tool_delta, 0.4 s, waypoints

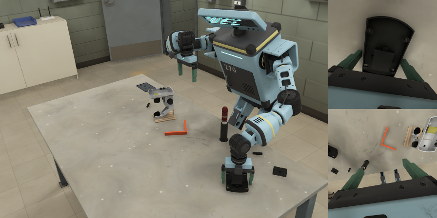R 87 623 1496, 0 100 0, -55 0 84, 110. L 275 969 1051, 0 100 0, 99 0 -16, 110. Base. Camera 983, -3 48 88, 100 6 0

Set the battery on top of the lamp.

R500500500 L500500500500500500483 B500500500
